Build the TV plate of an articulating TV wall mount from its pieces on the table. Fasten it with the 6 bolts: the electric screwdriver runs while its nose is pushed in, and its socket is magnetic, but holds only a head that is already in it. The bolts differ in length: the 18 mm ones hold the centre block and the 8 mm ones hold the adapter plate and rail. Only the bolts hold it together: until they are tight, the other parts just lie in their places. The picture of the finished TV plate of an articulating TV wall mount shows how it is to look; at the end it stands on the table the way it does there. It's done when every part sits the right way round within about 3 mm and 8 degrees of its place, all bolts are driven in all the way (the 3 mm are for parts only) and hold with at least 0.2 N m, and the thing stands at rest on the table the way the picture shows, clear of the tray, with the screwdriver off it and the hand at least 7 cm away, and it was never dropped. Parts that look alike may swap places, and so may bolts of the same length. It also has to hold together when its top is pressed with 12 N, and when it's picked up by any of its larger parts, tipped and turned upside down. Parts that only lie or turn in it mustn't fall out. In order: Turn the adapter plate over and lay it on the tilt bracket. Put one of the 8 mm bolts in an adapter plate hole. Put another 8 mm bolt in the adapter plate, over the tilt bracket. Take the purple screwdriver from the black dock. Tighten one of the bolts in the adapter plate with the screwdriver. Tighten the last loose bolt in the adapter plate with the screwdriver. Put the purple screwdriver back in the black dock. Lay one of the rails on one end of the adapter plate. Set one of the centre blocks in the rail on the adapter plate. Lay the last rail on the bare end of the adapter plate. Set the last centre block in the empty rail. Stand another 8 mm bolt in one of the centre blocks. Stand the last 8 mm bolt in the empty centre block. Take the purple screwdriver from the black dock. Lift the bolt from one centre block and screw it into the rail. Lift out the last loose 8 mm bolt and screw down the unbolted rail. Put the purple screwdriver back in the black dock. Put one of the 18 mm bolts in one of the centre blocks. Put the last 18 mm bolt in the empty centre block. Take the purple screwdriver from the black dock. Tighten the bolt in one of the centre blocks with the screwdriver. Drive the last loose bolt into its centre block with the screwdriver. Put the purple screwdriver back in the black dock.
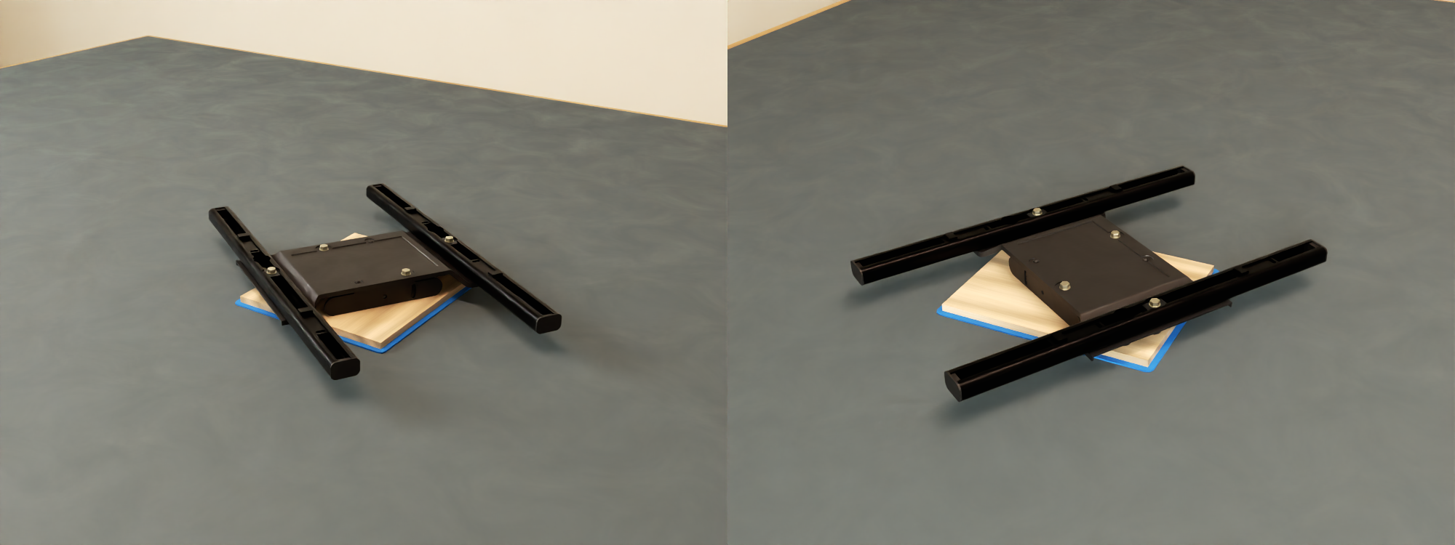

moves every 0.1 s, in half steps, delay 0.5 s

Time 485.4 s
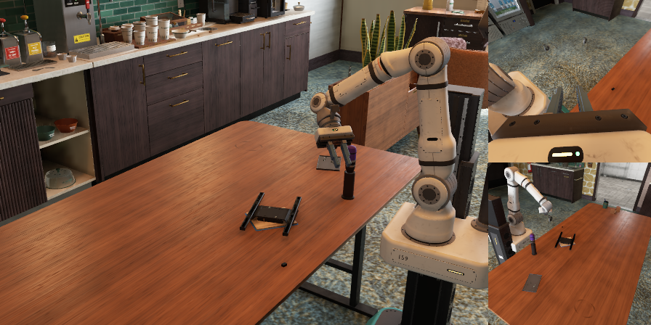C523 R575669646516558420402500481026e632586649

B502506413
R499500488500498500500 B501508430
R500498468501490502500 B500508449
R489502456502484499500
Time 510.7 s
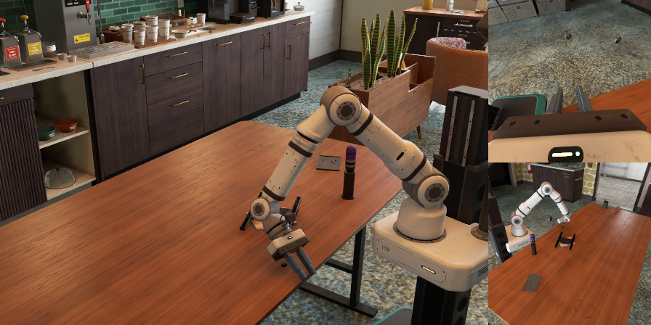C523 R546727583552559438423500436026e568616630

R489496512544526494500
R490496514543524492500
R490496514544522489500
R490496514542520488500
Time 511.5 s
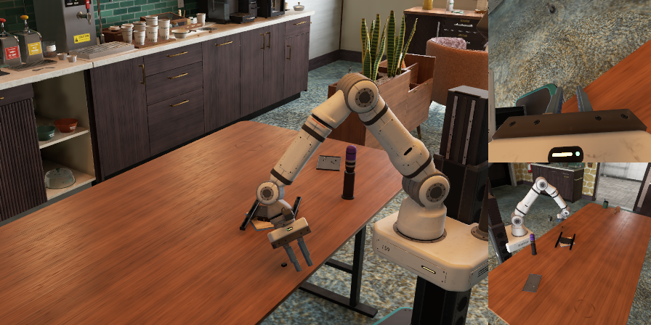C523 R543722587541581458410527466026e580606628

R490498514533514477500
R490498514530512477500
R490498514527512483500
R489498515526514492500
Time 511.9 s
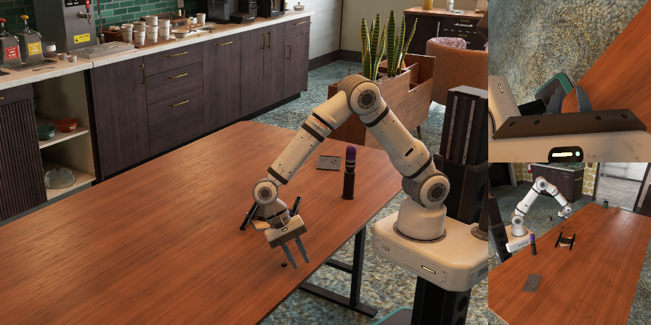C523 R541722589545585474411543485026e579608625

R490498514526516506500
R489498515529516517500
R490498514530516523500
R489500515533518523500
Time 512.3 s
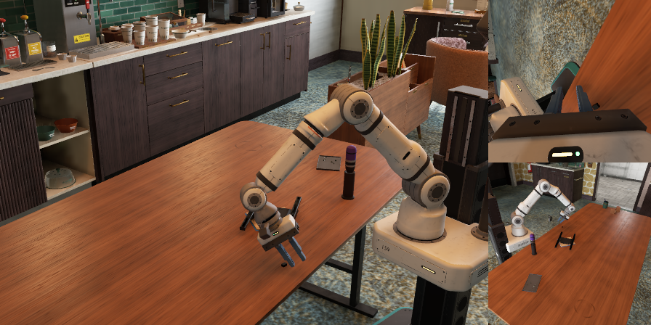C523 R539721592557581488419558506026e573614622

R489498515536520524500
R489498515536522521500
R490498514537524518500
R487500516540526516500
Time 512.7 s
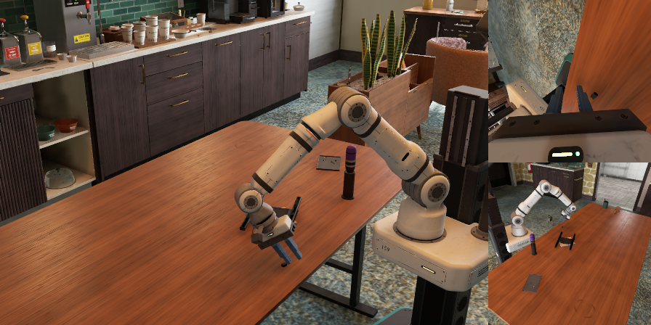C523 R536721596554584499419552528026e574613620

R487500516544526514500
R489498515542528512500
R489498515540530509500
R490500517538532510500
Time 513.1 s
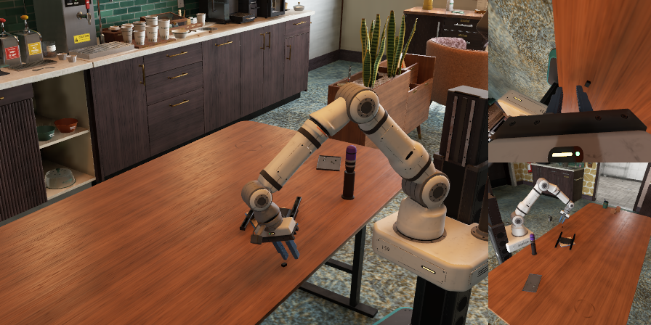C523 R534720598543589513418533547026e577611619

R487500516532532514500
R487500516524534520500
R489500515516534530500
R489502515512530538500
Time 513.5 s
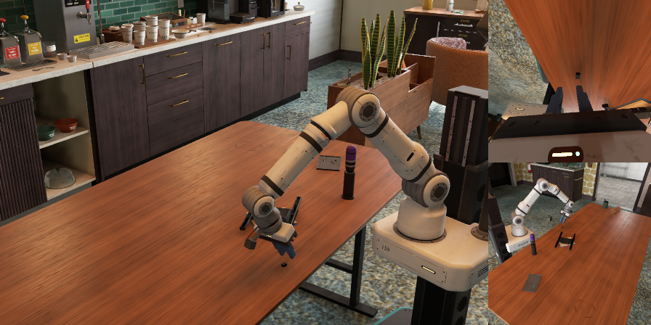C523 R532720601539587531427508568026e577613615

R489500515510528542500
R487500516510526542500
R487500516514524541500
R489502515516522540500
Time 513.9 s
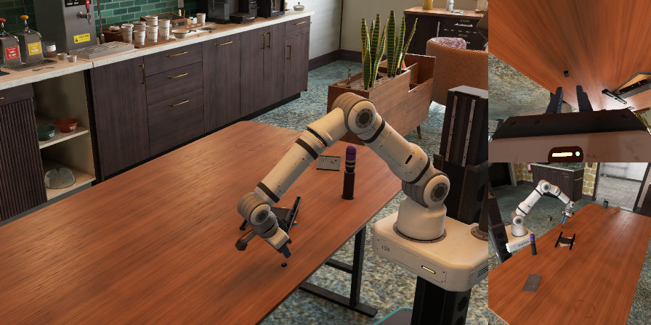C523 R529720605539583541448482584026e574616613

R489502515519522538500
R487500514522520536500
R487500514526518533500
R489502515526516531500
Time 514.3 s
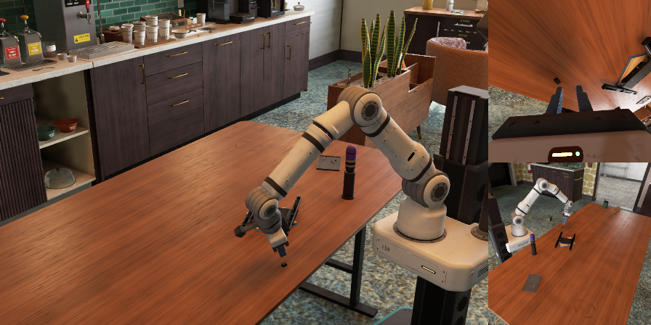C523 R527721608524588542470466589026e578611615

R489502515525516529500
R489504515521514527500
R489504515509512528500
R489504515498510528500
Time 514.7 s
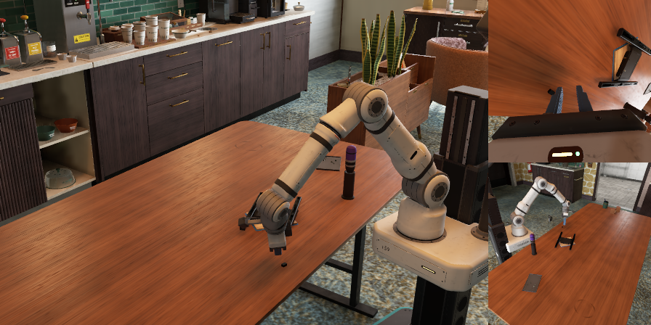C523 R524721611506584553498447585026e582610612

R488502518488510532500
R488504518481510535500
R487504516480510538500
R487504516481510540500
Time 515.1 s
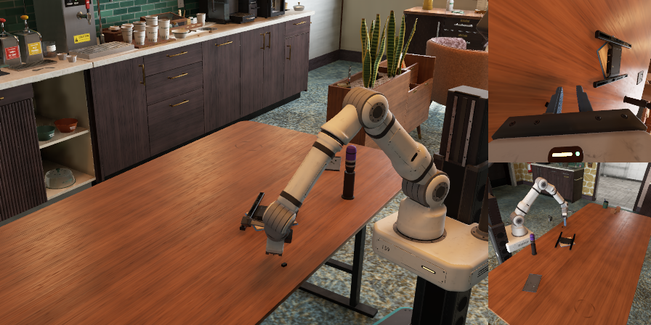C523 R522722614498576565516436575026e581612609

R487504514486512539500
R489504515488514540500
R489502512490514538500
R492502513492514537500
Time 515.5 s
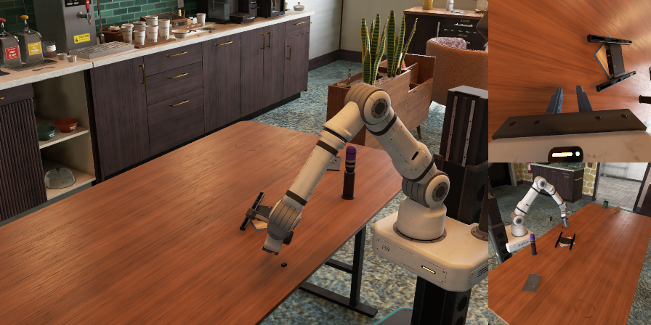C523 R520723617486578561535446576026e583609612

R492502513495516538500
R490504514496518539500
R489504512498518536500
R491502511498516533500
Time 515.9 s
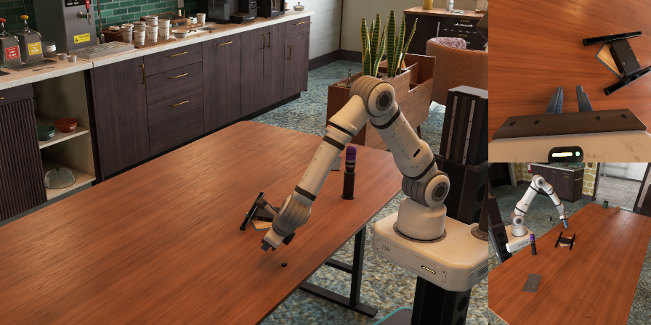C523 R517724621469577556554466577026e586605615

R494508509501514526500
R497514507501510519500
R499520503
R500518500
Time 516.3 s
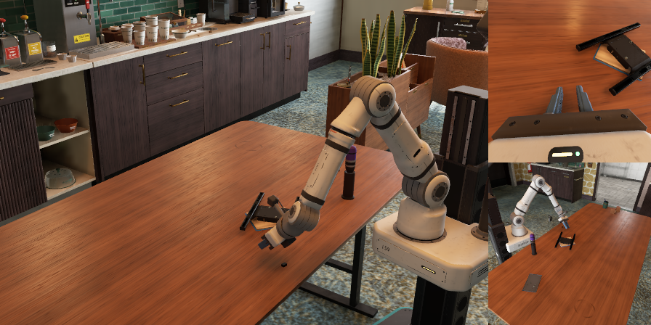C523 R515724624454568557570488570026e585606614

R500512500
hold
hold
hold
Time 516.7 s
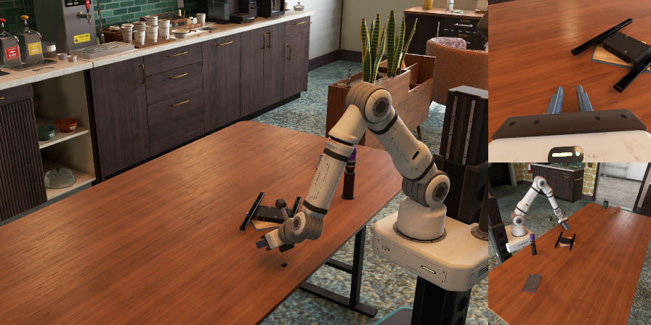C523 R514726625449559562577500564026e582610611

R500500500
hold
hold
hold
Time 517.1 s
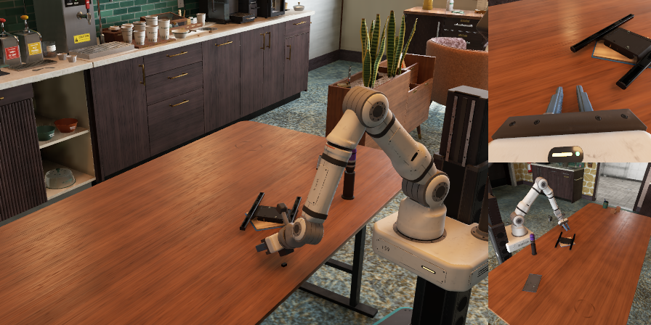C523 R514729625449559562577500564026e581611610

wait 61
R500494500
R500486500
R503478498
R507476493497500499496
R517480479492500496500
R528488463488500489500
R541496447483502485500
R551502433479502480500
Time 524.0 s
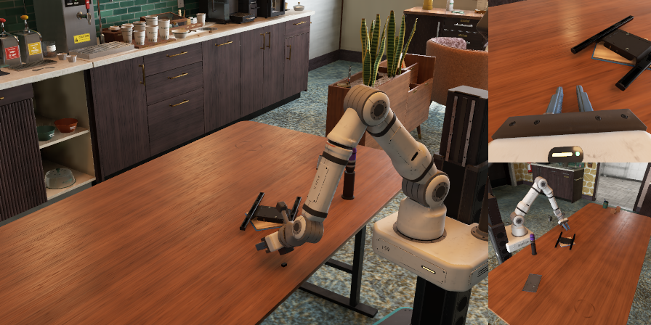C523 R514727625448559562577500564026e582610611

R551502430479500480500
R547504438480500482500
R535506456484500487500
R522512472489500491500
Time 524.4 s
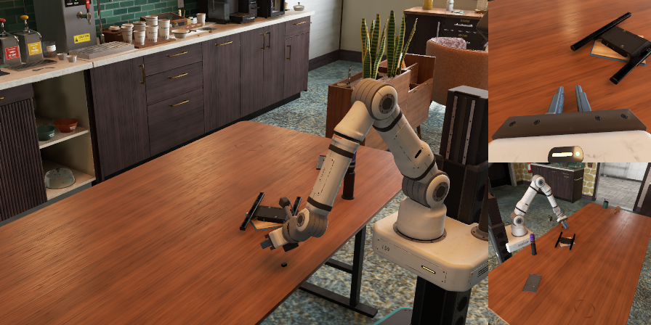C523 R519724618452567557577501564022e589605611

R511514488
R505514497
R503510501
hold
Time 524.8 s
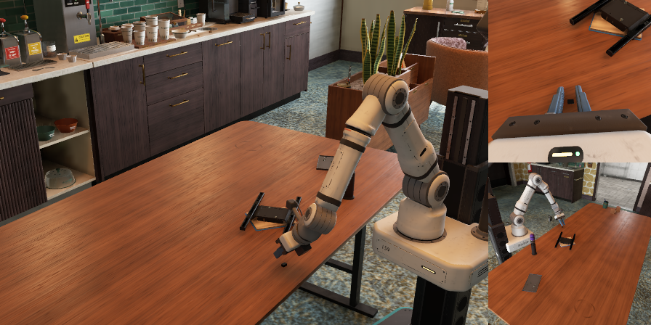C523 R528724606461579547577500563022e595602610

hold
hold
hold
hold
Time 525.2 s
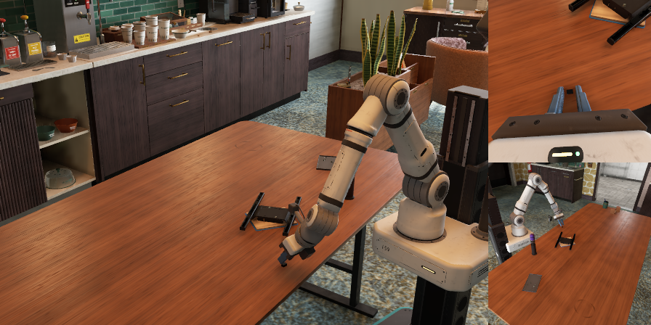C523 R530727604462581545577500563022e594603609

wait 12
R500500500
R499502498
R499506498499498498500
R499510498
R500512500499496498500
R500512500
R502510499
R502508499
